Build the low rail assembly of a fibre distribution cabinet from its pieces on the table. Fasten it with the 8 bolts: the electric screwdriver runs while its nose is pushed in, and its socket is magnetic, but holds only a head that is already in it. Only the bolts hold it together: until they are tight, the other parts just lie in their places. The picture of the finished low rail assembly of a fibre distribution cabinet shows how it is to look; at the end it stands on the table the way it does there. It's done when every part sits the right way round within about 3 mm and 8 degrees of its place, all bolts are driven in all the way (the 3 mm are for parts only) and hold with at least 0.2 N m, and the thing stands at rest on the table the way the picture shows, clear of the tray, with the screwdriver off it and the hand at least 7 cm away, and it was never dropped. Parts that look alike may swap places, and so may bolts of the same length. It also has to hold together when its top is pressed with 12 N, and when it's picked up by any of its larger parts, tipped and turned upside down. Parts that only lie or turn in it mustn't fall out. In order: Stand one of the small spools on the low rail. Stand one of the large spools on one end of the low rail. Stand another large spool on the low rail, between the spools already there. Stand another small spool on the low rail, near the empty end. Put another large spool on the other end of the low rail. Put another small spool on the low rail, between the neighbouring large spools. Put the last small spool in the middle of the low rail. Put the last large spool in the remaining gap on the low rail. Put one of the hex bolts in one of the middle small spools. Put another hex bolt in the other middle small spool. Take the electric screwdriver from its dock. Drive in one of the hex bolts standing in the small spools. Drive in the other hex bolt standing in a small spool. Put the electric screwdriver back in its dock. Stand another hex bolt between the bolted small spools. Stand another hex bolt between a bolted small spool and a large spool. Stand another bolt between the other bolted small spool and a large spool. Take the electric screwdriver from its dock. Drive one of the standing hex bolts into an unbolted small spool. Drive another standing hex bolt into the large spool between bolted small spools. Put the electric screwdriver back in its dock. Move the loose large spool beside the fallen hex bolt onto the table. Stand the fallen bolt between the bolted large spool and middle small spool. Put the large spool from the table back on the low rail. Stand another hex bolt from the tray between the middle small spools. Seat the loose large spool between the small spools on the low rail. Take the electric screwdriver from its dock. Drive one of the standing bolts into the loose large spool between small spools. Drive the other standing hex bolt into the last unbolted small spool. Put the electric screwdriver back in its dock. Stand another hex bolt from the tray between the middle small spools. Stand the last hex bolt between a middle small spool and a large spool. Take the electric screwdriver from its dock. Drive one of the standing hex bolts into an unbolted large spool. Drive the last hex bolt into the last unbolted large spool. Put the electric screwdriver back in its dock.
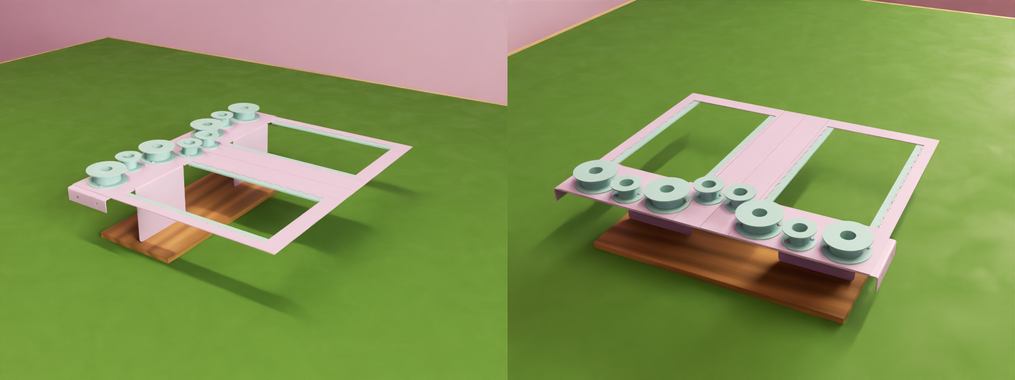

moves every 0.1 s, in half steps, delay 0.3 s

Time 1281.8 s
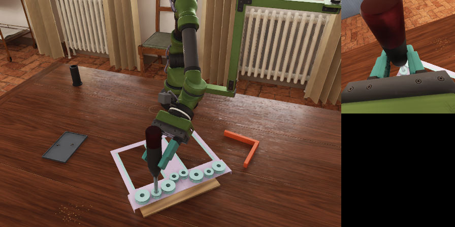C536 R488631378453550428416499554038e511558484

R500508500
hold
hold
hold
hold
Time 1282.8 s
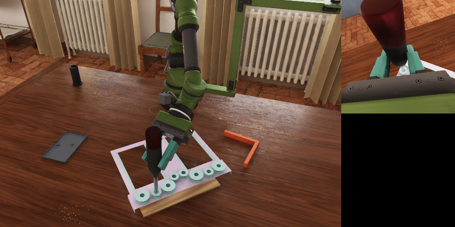C536 R488631378453550428416499554038e511558484

hold
hold
R500508500
hold
hold
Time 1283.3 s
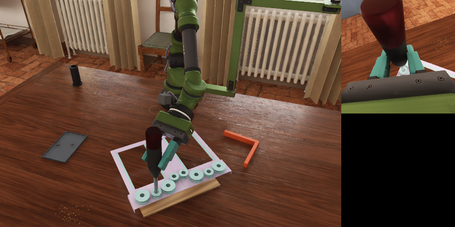C536 R488631378453550428416499554038e511558483

hold
R498508499
hold
R500508500
R500508500
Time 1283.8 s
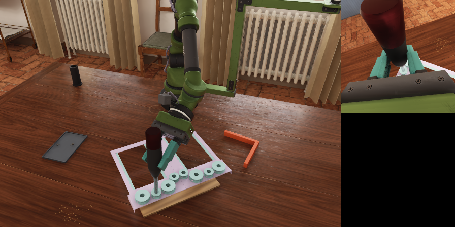C536 R488632378453550428416499554038e511558483

hold
hold
hold
hold
hold
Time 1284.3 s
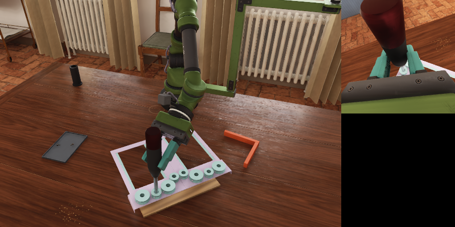C536 R488632378453550428416499554038e511558483

hold
hold
Re517502497
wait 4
R500506500
R500500500501496498500
R500494500501494498500
R503494500500494500500
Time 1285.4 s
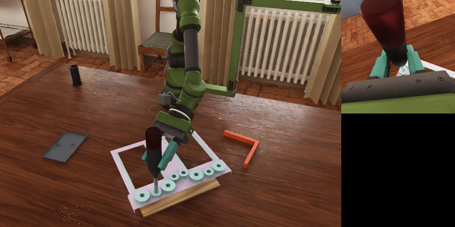C536 R488632378453550428416499554038e513558484

R503496500500494500500
R501496498
R500494500
hold
R501492498
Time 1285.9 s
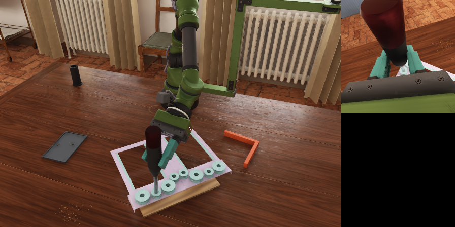C536 R488631378457551425413499550038e512557485

hold
R500490500
hold
R500496500
hold
